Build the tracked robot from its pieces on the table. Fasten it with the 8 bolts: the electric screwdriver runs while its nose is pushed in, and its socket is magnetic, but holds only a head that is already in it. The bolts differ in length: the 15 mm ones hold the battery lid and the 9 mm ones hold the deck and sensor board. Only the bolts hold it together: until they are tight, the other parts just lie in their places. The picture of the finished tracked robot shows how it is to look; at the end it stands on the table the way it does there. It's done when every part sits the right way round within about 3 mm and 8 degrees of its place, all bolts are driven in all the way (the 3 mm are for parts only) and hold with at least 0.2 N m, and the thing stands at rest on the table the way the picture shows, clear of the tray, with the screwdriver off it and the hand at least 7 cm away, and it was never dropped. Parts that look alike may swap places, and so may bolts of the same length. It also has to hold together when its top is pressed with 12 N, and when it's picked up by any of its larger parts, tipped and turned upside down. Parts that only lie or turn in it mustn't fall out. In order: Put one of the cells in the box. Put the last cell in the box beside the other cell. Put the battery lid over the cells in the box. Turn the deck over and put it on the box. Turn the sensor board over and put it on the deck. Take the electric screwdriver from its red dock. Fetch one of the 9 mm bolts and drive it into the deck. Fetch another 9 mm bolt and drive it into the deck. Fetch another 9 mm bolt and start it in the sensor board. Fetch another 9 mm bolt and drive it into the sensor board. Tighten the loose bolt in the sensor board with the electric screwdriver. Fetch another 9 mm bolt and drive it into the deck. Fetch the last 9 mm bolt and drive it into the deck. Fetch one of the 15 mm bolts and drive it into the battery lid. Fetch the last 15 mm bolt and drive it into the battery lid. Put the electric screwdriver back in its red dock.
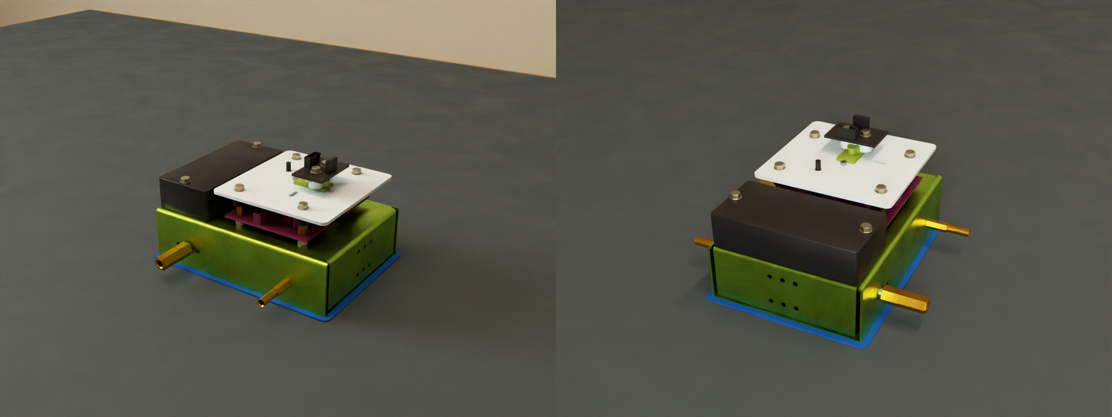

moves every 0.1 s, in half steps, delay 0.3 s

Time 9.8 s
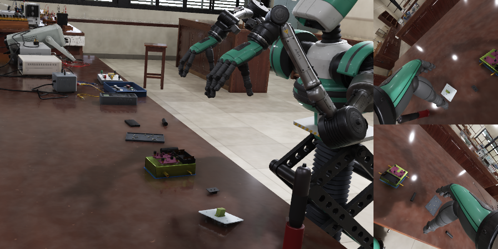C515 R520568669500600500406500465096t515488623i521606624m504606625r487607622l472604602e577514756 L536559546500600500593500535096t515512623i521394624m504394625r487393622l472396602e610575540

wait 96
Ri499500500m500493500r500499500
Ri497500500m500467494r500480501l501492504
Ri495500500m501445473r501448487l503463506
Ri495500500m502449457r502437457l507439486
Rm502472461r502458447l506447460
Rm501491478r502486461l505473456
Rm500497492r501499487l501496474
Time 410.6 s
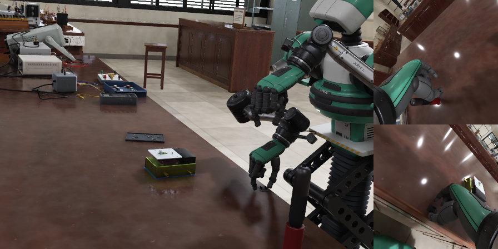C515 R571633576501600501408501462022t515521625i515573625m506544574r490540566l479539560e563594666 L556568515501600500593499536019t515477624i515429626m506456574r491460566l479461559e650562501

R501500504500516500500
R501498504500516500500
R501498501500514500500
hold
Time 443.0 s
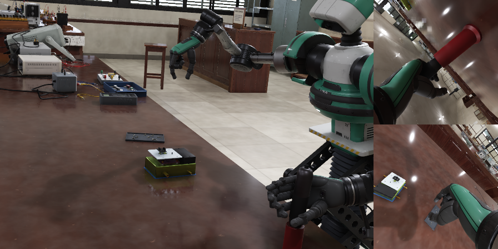C515 R504568653501600501407501465020t515523624i515571625m507544574r490541566l479539559e567557727 L560602462425511434564483425002t528470624i521458600m505448604r488440614l472424609e662611537

Lt500493492i500496488m500498487r500498488l500497483
L506496503t500492493i500495488m500497486r500497486l499496481
L506484503t500496498i500494487m500496485r500496485l500495481
L506468503t500498500i500493486m500494486r500495485l500493480
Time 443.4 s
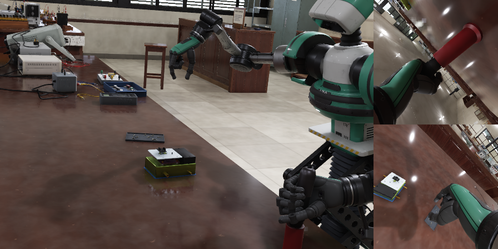C515 R504568653501600501406501465020t515523624i515571625m507544574r490541566l479539559e566557727 L559602462425510435563483425000t534441607i521462574m505462575r490466572l478465571e662611537

L506450503t500498499i500492486m500494486r499494484l499492479
L504442502m500493485r499493483l499492478
L500442500i499492486m500492484r499492483l499492480
L499444501501500499500r499492482l499491479
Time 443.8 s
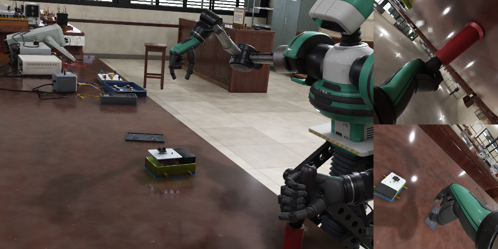C515 R504568653501600501407501464020t515523624i515571625m507544574r490541566l479539559e566557727 L560599462425510435563483425000t535438604i520463572m506463573r491467571l479466570e662610535

L500444500i499492486l499491479
L503444500i500492485m499491484
R501498501 L501444499m499491483r500492482l499491478
L500444500r500492481l500493478
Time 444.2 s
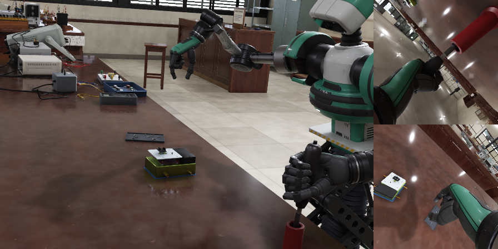C515 R504568653501600501407501464020t515523624i515571625m507544574r490541566l479539559e566557727 L560587462425511435563483424000t535438603i520463572m506464572r491468570l479467569e662607531

L499446501m500491483l499491478e489484480
L500448503m500491483l499491476
L501456501i499492485r499492481l499491477
L501468501m499491483r499492480l499491476
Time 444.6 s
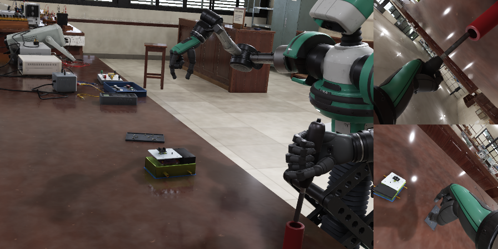C515 R504568653501600501407501465020t515523624i515571625m507544574r490541566l479539559e566557727 L560577462425511435563483424000t535438603i520464571m505464572r491468569l479468569e662604527

L501482501
Lm499491483
Lr499491480
hold
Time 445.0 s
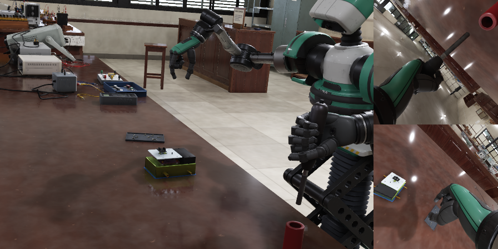C515 R504568653501600501407501465020t515523624i515571625m507544574r490541566l479539559e566557727 L560568462425511435563483424000t535438603i520465570m506465571r491469568l479469568e660601524

hold
Lm499490483
hold
hold
Li499491486
hold
hold
Lr499491480
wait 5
Li499491487
hold
Lr499491479
hold
Ll498490477
hold
hold
hold
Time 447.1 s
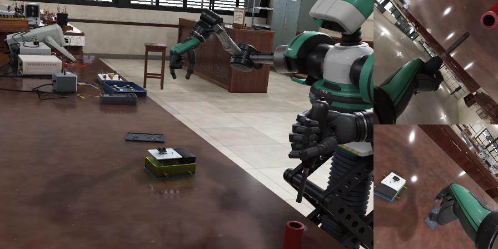C515 R504568653501600501407501465020t515523624i515571625m507544574r490541566l479539559e567557727 L560568462425511435563483424000t535438603i520465570m506466571r491470568l479470568e660601523

hold
hold
hold
Lm498490483
hold
hold
hold
Lm499490483
hold
Li500491487
Lr499490480
hold
hold
hold
hold
hold
hold
hold
Lm500490483
hold
hold
Li499490488
Lm499490483
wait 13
Lm498490483
hold
hold
Lm499490483
Li500491487
hold
hold
Lr498490480
B500496500
B500485500
B500472501
R497502511497500500500 B500461501
B500452500
L498494507 B499447500
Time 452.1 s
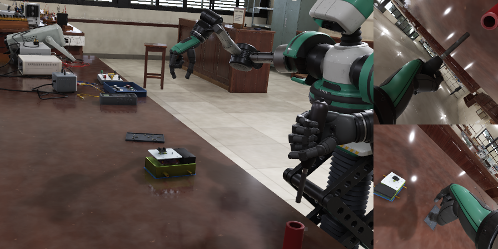C515 R504567654500600501407501465020t515523624i515571625m507544574r490541566l479539559e566557730 L560568464425511435563483424000t535438603i520465570m505466571r491470568l479470568e659601526

B499446501
Lr499490480 B500448501
L501498499501500499500 B500452501
Lm500490483 B500461501
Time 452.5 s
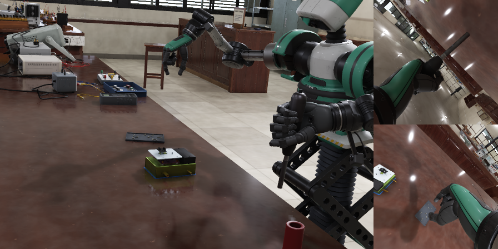C515 R497568673501600500407501464020t515523624i515571625m507544574r490541566l479539559e559557748 L553567483425511435563483424000t535438603i520465570m505466571r491470568l479470568e653601544

B500473501
B500486500
hold
Lm499490483
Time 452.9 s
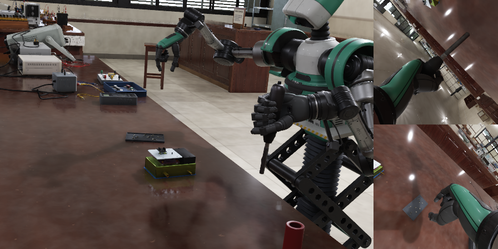C515 R489568694501600499407501464020t515523624i515571625m507544574r490541566l479539559e551557768 L545567504425511434564482425000t535438603i520465570m506466571r491470568l479470568e645601565

L503500497
hold
hold
hold
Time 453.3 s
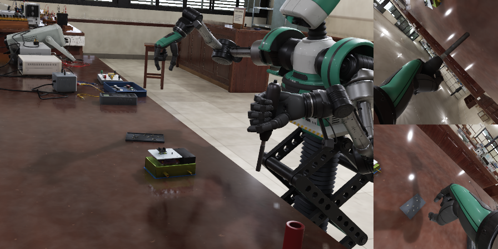C515 R489567694501600500407500464020t515523624i515571625m507544574r490541566l479539559e550557769 L545568504425511434564483425000t535438603i520465570m506466571r491470568l479470568e645601566

hold
hold
Lr499490481
hold
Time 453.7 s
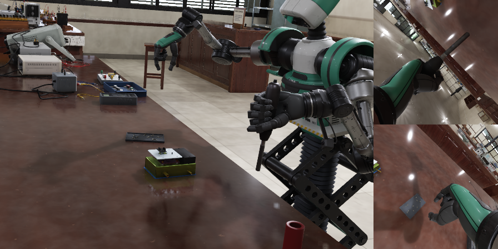C515 R488568695501600500407501464020t515523624i515571625m507544574r490541566l479539559e550557770 L545567505425511434564483425000t535438603i520465570m506466571r491470568l479470568e645601566

hold
Rt500499500i499503501
Rt500491501i499512502
Rt500478501i499524501
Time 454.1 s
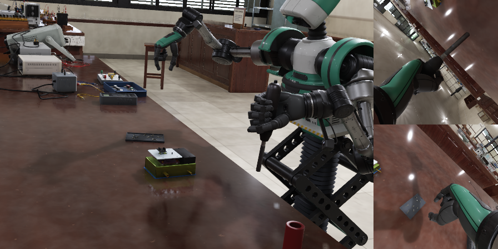C515 R489568695501600500407501464020t515523624i515571625m507544574r490541566l479539559e550557769 L545567505425511434564483425000t535438603i520465570m506466571r491470568l479470568e645601566

Rt501473500i501529498
Rt501475498i501522497
Rt500484497
Ri500504499 Lm498490483
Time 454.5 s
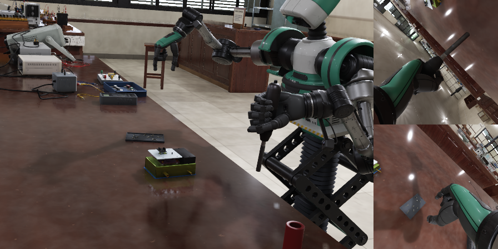C515 R489568694501600500407501464043t515509626i514589627m507544574r490541566l479539559e550557769 L545567504425511434564483425000t535438603i520465570m506466571r491470568l479470568e645601566

hold
hold
hold
hold
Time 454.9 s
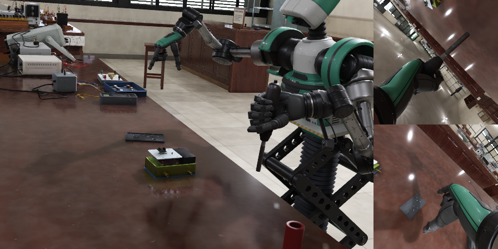C515 R489568695501600500407501464072t515488623i515606624m507544574r490541566l479539559e550557769 L545567504425511434564483425000t535438603i520465570m505466571r491470568l479470568e645601566

Lm499490483
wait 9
Lm500490483
hold
hold
hold
hold
Rt500503501
R500508500t500511502i500494502
R499522501t500516501i500489502
R497542503t500514498i500488501 Lm499490484
R494560503t500510493i500489497
R493574504t500510487i500490491
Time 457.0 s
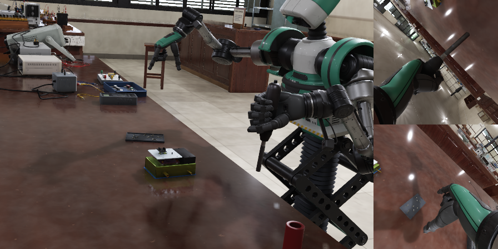C515 R488569694500600500407500464064t515494624i515602625m507544574r490541566l479539559e551557770 L545567504425511434564483425000t535438603i520465570m506466571r491470568l479470568e645601566

R493582504t501510485i500488484
R493586504t501510488i501489485
R491588503t501512494i501490491
R490582501500502500500t501510498i501490497
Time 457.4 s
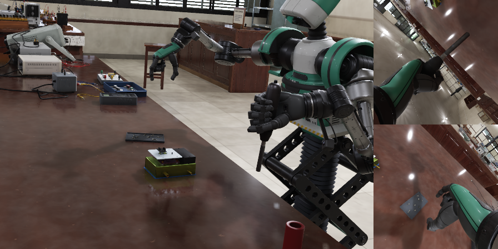C515 R487580695501600500407501464042t515509618i515587622m507544574r490541566l479539559e554559772 L545567504425511434563483425000t535438603i520465570m506466571r491470568l479470568e645601566

R491574503t501511500i501489500
R494560503t501507500i502488500
R496544501i501490500 Li499491487
R497524500t501503500i501495500 Lm498490483
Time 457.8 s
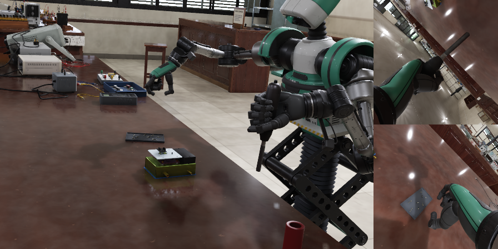C515 R485598695501600500407501465021t517523607i516573608m507544574r490541566l479539559e556562773 L545567505425511434564483425000t535438603i520465570m506466571r491470568l479470568e645601566

R500508500t500505500i500497500
Rt499497499i500497499
Rt500502497i501492496m500500498r500500498l500500498
Rt501508494i502488493m500500497r500500497
